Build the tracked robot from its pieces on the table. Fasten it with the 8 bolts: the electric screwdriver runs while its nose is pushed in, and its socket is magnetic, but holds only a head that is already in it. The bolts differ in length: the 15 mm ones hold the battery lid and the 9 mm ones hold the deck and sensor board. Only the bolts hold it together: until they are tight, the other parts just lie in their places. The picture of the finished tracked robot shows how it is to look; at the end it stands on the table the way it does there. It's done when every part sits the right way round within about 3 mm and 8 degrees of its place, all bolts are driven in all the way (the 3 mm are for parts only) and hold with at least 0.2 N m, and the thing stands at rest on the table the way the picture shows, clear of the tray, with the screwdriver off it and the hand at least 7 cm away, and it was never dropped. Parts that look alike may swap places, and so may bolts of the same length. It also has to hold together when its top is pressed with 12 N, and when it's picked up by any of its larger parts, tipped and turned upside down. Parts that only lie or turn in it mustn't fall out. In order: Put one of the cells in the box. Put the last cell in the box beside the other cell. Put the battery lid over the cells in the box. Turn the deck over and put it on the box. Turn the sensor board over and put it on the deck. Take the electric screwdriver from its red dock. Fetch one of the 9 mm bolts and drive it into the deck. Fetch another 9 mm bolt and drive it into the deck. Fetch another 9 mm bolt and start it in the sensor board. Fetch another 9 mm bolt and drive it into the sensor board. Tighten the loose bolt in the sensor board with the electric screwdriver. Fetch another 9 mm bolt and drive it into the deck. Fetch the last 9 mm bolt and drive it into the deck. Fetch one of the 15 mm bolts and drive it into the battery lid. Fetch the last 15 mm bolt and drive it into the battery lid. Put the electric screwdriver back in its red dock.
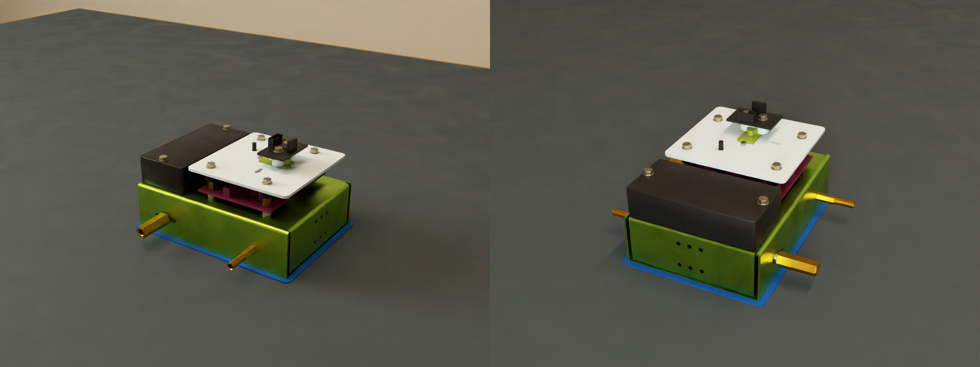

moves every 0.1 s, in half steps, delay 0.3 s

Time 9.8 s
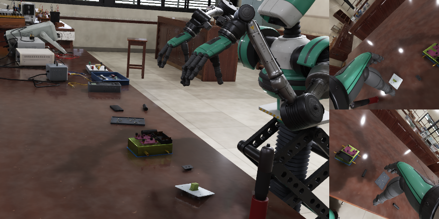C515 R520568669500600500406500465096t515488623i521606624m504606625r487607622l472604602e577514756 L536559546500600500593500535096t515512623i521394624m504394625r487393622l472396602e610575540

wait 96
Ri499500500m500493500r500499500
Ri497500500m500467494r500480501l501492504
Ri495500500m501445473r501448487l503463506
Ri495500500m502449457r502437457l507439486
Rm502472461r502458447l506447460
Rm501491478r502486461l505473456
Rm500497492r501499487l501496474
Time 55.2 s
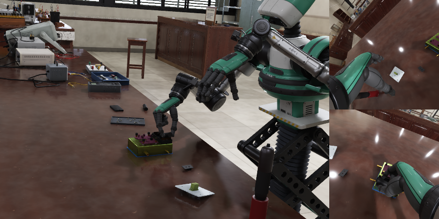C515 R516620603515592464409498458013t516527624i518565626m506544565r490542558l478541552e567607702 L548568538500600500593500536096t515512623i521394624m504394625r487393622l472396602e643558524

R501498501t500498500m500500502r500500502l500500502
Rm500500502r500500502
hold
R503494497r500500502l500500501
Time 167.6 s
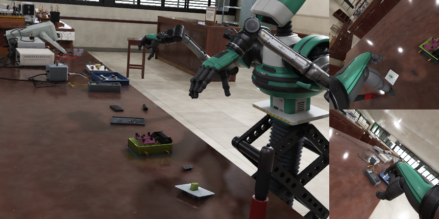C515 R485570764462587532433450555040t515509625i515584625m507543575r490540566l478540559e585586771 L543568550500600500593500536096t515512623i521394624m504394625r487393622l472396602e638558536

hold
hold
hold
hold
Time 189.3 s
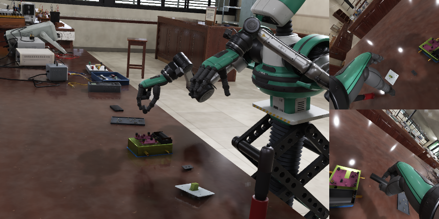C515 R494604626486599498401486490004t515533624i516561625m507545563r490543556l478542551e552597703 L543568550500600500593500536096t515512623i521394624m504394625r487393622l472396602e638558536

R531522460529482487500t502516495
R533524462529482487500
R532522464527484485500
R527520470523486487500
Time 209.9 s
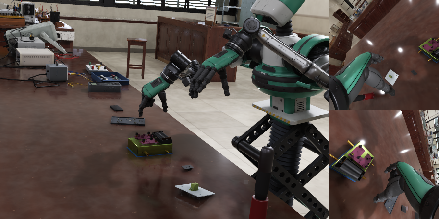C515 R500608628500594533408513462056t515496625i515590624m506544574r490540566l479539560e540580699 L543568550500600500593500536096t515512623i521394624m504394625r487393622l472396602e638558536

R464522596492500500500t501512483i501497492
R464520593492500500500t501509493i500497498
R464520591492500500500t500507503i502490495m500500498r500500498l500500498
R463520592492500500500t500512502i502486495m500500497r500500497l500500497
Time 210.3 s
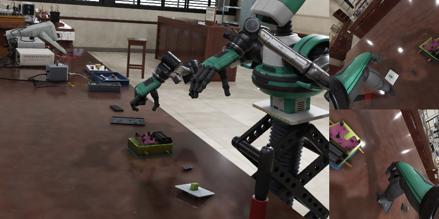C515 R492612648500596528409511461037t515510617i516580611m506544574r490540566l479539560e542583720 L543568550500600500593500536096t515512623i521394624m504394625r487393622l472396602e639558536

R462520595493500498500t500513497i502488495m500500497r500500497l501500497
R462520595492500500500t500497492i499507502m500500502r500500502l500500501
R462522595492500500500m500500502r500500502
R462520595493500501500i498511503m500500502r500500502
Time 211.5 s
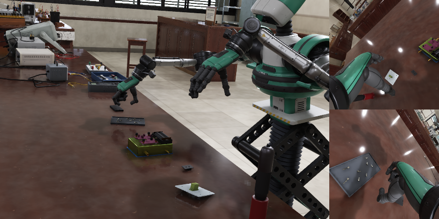C515 R467625710501600509409504459030t516517607i516578608m506544574r490540566l479539559e559574762 L543568550500600500593500536096t515512623i521394624m504394625r487393622l472396602e639558536

R465520592492500500500
R467520585493500501500
R472516567496500501500
R478510547496500501500
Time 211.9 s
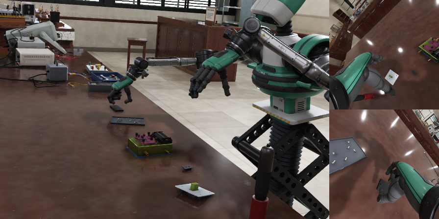C515 R459630729501600503409502458030t516517607i516578607m506544574r490540566l479539559e560574763 L543568550500600500593500536096t515512623i521394624m504394625r487393622l472396602e639558536

R488504525
hold
R501500501
hold
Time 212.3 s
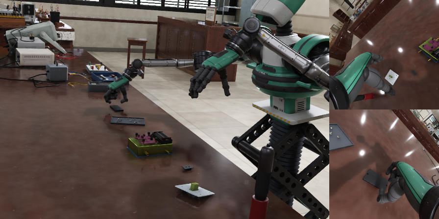C515 R455632739501600499409500458030t516517607i516578608m506544574r490540566l479539559e559575761 L543568550500600500593500536096t515512623i521394624m504394625r487393622l472396602e638558536

hold
hold
hold
hold
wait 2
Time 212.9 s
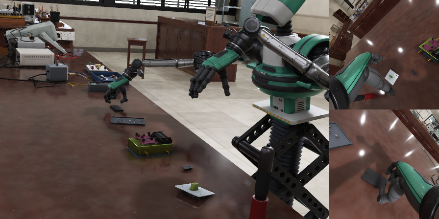C515 R455632740500600500409500458030t516517607i516578607m506544574r490540566l479539559e558575760 L543568550500600500593500536096t515512623i521394624m504394625r487393622l472396602e638558536

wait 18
R500502500
R500508497
R500510497
R501510499
R501510499
R501510499
R500510500
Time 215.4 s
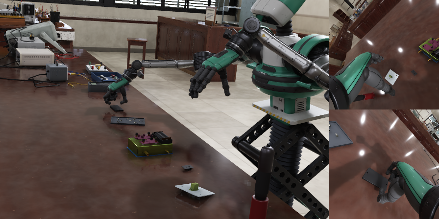C515 R455634740500600500409500458030t516517607i516578607m506544574r490540566l479539559e558576760 L543568550500600500593500536096t515512623i521394624m504394625r487393622l472396602e638558536

R500510500
R500508500
R500508500
R500510500
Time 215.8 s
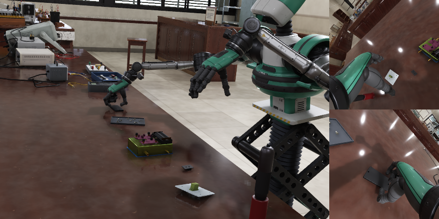C515 R455636739500600500409500458030t516517607i516578607m506544574r490540566l479539559e558577759 L543568550500600500593500536096t515512623i521394624m504394625r487393622l472396602e638558536

R500510500
R500510500
R500500500t499499500
hold
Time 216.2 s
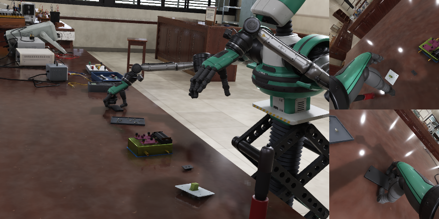C515 R455638739500600500409500458030t516516607i516578607m506544574r490540566l479539559e558577759 L543568550500600500593500536096t515512623i521394624m504394625r487393622l472396602e638558536

Rt500499500
hold
hold
hold
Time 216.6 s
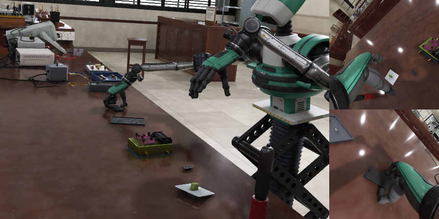C515 R455638739500600500409500458030t516516607i516578607m506544574r490540566l479539559e558578759 L543568550500600500593500536096t515512623i521394624m504394625r487393622l472396602e639558536

Rt500501500i500499500
hold
Rt501507499i501493499m500500499r500500498l500500499
R500502500t501513497i502488496m500500497r500500497l501500497
Rt501515496i502486495r500500497
R500502500t501509498i501492498m500500497r500500497l501501497
Rt500504499i500496500m500500497r500500497
Rt500499500i500500501m500500497r500500497l500500498
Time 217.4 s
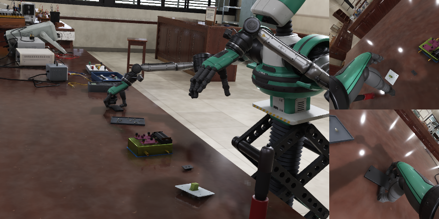C515 R455638739500600500409500458023t516521606i517573606m506544572r490540564l479539557e558578758 L543568550500600500593500536096t515512623i521394624m504394625r487393622l472396602e638558536

R500504500i500501501m500500497r500501498l500500498
Rm500500499l500500499
Rm500500502r499501502l500500502
Rt500504500i500497500
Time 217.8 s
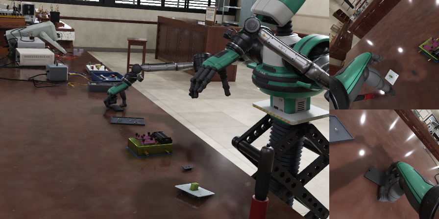C515 R455638739500600500409500458024t516520606i517573607m506544568r490540560l479540555e558578758 L543568550500600500593500536096t515512623i521394624m504394625r487393622l472396602e638558536

Rt501509498i501492498m500500501r500501501l500500501
Rt501514497i502487496m500500497r500501498l500501498
hold
Rt501515496i502486496m500500497r500500497l501501498
Rm500500497r500501497l500501498
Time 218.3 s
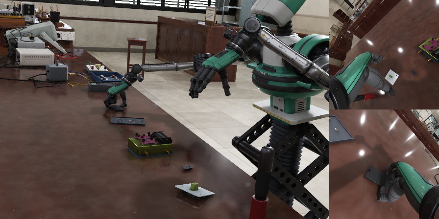C515 R455638739500600499409500458023t516521606i517573607m506544569r490541562l478540556e558578758 L543568550500600500593500536096t515512623i521394624m504394625r487393622l472396602e638558536

hold
Rm500501498r500501498l500500498
hold
Rm500501499
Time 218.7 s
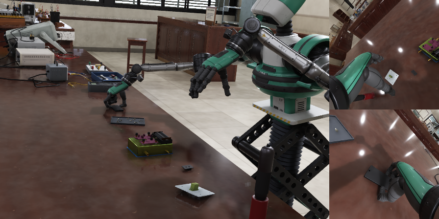C515 R455638739500600500409500458023t516521606i517573607m506544565r490542558l479541553e558578758 L543568550500600500593500536096t515512623i521394624m504394625r487393622l472396602e638558536

Re503530483
hold
hold
Ri502486495
hold
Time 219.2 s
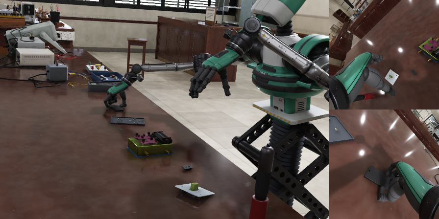C515 R454638739500600499409500458023t516521607i517572607m506545563r490543556l478541551e558580757 L543568550500600500593500536096t515512623i521394624m504394625r487393622l472396602e638558536

hold
R501500501
R503490500
R501478499
R500468497
R502468493
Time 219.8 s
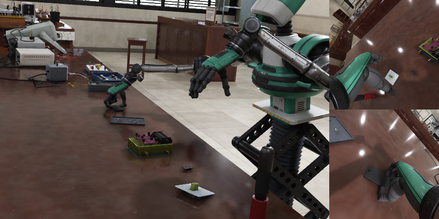C515 R455638739500600500409500458023t516521607i517572607m506545563r490543556l478541551e558581756 L543568550500600500593500536096t515512623i521394624m504394625r487393622l472396602e638558536

R509470481
R516472464
R525468444
R532468429
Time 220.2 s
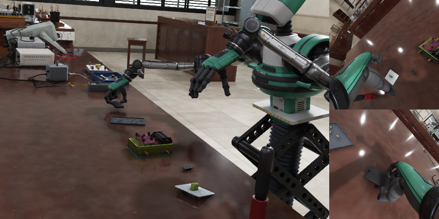C515 R455631737500600500409500458023t516521607i517572607m506545563r490543556l478541551e560579759 L543568550500600500593500536096t515512623i521394624m504394625r487393622l472396602e638558536

R536468418
R537472414
R537474411499498499500
R539478412
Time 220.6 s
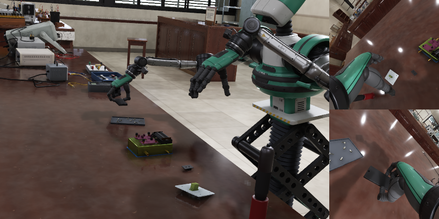C515 R461626725500600500409500458023t516521607i517572607m506545563r490543556l478541551e562578762 L543568550500600500593500536096t515512623i521394624m504394625r487393622l472396602e638558536

R539482412
R540486411
R542486410499500501500
R540488408
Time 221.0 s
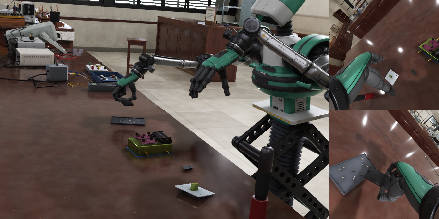C515 R469621707500600500409500458023t516521607i517572607m506545563r490543556l478541551e562579762 L543568550501600500593500536096t515512623i521394624m504394625r487393622l472396602e638558536

R539490409
R540492411499498499500
R540492411
R540490411
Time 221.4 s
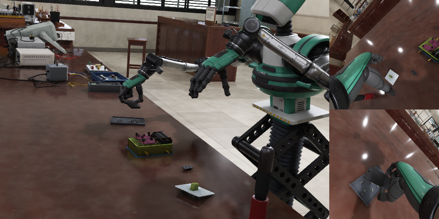C515 R478618685500600499409499458023t516521607i517572607m506545563r490543556l478541551e560584755 L543568550500600500593500536096t515512623i521394624m504394625r487393622l472396602e638558536

R537488411
R536488412
R537490414e479514445
R540490414499500501500
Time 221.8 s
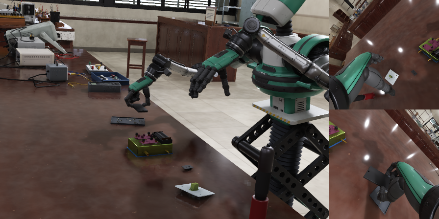C515 R486616668500600499410500457023t516521607i517572607m506545563r490543556l478541551e557588748 L543568550500600500593500536096t515512623i521394624m504394625r487393622l472396602e638558536

R540490411
R539490409
R539494409
R539500409
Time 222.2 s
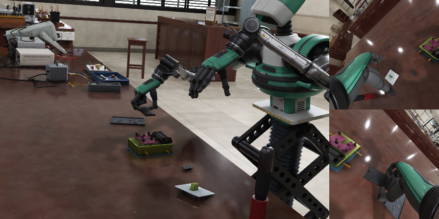C515 R495614647500600498410499457023t516521607i517572607m506545563r490543556l478541551e552593732 L543568550500600500593500536096t515512623i521394624m504394625r487393622l472396602e638558536

R537504408
R537506411
R536510418499500501500e500500438
R531514430
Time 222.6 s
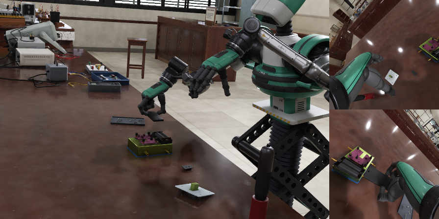C515 R502614630500600499410499457023t516521607i517572607m506545563r490543556l478541551e550594720 L543568550501600500593500536096t515512623i521394624m504394625r487393622l472396602e638558536

R520510451
R512506469
hold
R502500496
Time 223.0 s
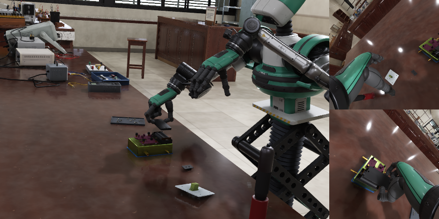C515 R509616613499600498410499457023t516521607i517572607m506545563r490543556l478541551e550595704 L543568550500600500593500536096t515512623i521394624m504394625r487393622l472396602e638558536

hold
hold
hold
hold
hold
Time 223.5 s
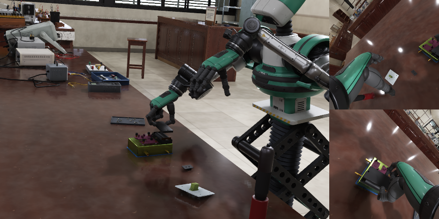C515 R509617611499600498410498457023t516521607i517572607m506545563r490543556l478541551e550595702 L543568550500600500593500536096t515512623i521394624m504394625r487393622l472396602e638558536

hold
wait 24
R501500501499500499500
R500504503497498497500
R500508503496498496500
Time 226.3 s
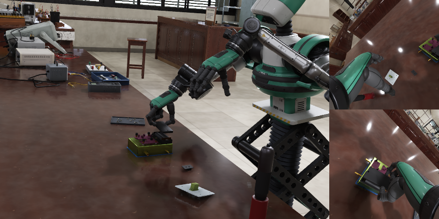C515 R509617611499600498410498457023t516521607i517572607m506545563r490543556l478541551e550595702 L543568550500600500593500536096t515512623i521394624m504394625r487393622l472396602e638558536

R500510503496500496500
R499510501495500494500
R497510503495500494500
R498510504495498494500
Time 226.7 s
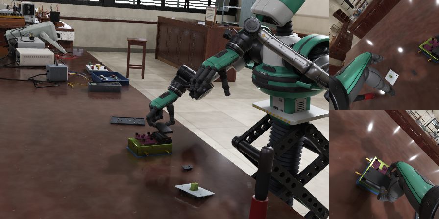C515 R509618611502600496410500457023t516521607i517572607m506545563r490543556l478541551e551596704 L543568550500600500593500536096t515512623i521394624m504394625r487393622l472396602e638558536

R500510503494498497500
R499512501494500497500
R499510501496500496500
R499510501
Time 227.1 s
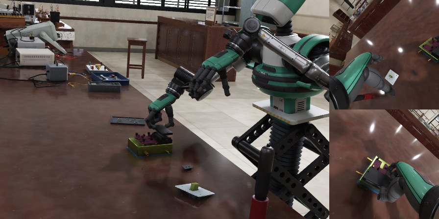C515 R509620612506600492410502456023t516521607i517572607m506545563r490543556l478541551e552597705 L543568550500600500593500536096t515512623i521394624m504394625r487393622l472396602e638558536

R499510501499500499500
R500510500
R503508500
R503508500
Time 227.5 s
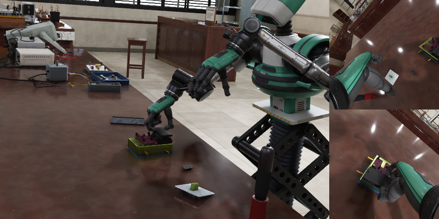C515 R509623612508599490410503456023t516521607i517572607m506545563r490543556l478541551e552598706 L543568550500600500593500536096t515512623i521394624m504394625r487393622l472396602e638558536

R500506500
R499504501
R500506500
R500508500
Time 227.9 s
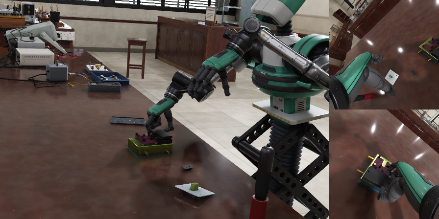C515 R509625612508599489410502456023t516521607i517572607m506545563r490543556l478541551e553599707 L543568550500600500593500536096t515512623i521394624m504394625r487393622l472396602e638558536

R500500500
hold
hold
hold
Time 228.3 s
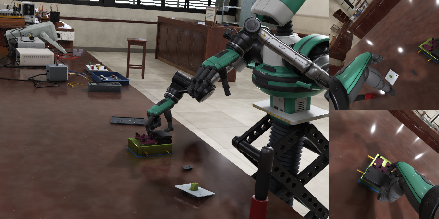C515 R509625612508599489410502456023t516521607i517572607m506545563r490543556l478541551e553599707 L543568550500600500593500536096t515512623i521394624m504394625r487393622l472396602e639558536

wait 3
R500498500
R500496500
R501496499
hold
R503498497
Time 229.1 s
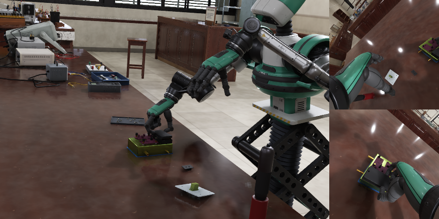C515 R509625612508599489410503456023t516521607i517572607m506545563r490543556l478541551e553599707 L543568550500600500593500536096t515512623i521394624m504394625r487393622l472396602e638558536

R503498494
R502500496
R501502499
R501504499
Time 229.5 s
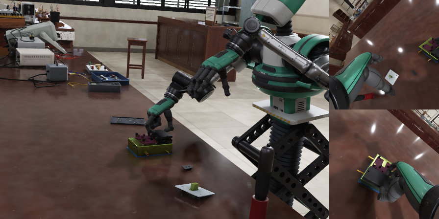C515 R509624611508599489410502456023t516521607i517572607m506545563r490543556l478541551e553599706 L543568550500600500593500536096t515512623i521394624m504394625r487393622l472396602e638558536

R499504499
R500504500
R501502501
R501504501
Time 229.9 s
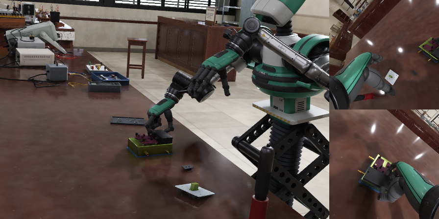C515 R509625611508599489410502456023t516521607i517572607m506545563r490543556l478541551e553599706 L543568550500600500593500536096t515512623i521394624m504394625r487393622l472396602e638558536

hold
R499504501
hold
hold
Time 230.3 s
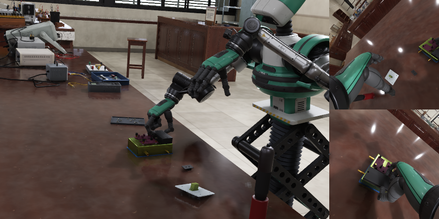C515 R509625611508599489410502456023t516521607i517572607m506545563r490543556l478541551e553599706 L543568550500600500593500536096t515512623i521394624m504394625r487393622l472396602e638558536

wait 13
Rt501509498i501492498
Rt500501500i500499500
Rt500499500i500501500
R500502500t500498500i500502500
Rt498497500i500502500
Rt499497500i500502500
